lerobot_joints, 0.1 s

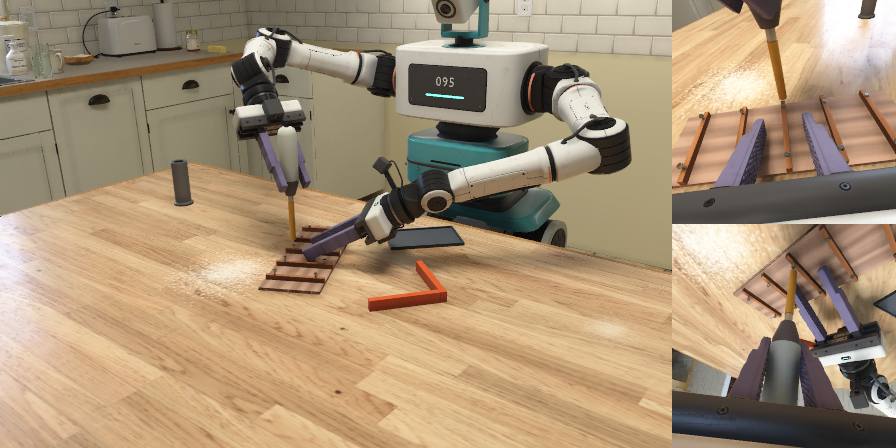R joints 110 32 -109 76 -45 47 142, 615 -34 917, 27 66 -70, -93 38 0, 35. L joints 81 38 -98 91 -71 16 -29, 592 -12 784, 41 -78 -47, -89 -46 0, 48. Torso joints 199. Base. Camera 1455 799 1275, -71 -62 -35, -65 76 -3
{"right_j1.pos": 110.3, "right_j2.pos": 31.6, "right_j3.pos": -109.4, "right_j4.pos": 76.3, "right_j5.pos": -45.3, "right_j6.pos": 47.0, "right_j7.pos": 142.4, "right_grip.pos": 27, "left_j1.pos": 80.8, "left_j2.pos": 37.9, "left_j3.pos": -98.3, "left_j4.pos": 91.0, "left_j5.pos": -71.1, "left_j6.pos": 16.4, "left_j7.pos": -29.4, "left_grip.pos": 38, "t1.pos": 198.6, "forward.pos": 0.0, "left.pos": 0.0, "turn_left.pos": 0.0}

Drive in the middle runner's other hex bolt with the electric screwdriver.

{"right_j1.pos": 110.1, "right_j2.pos": 31.4, "right_j3.pos": -109.5, "right_j4.pos": 75.9, "right_j5.pos": -45.3, "right_j6.pos": 47.0, "right_j7.pos": 142.2, "right_grip.pos": 0, "left_j1.pos": 80.9, "left_j2.pos": 37.3, "left_j3.pos": -99.5, "left_j4.pos": 90.3, "left_j5.pos": -71.8, "left_j6.pos": 17.0, "left_j7.pos": -28.8, "left_grip.pos": 38, "t1.pos": 198.1, "forward.pos": 0.1, "left.pos": 0.0, "turn_left.pos": 0.0}
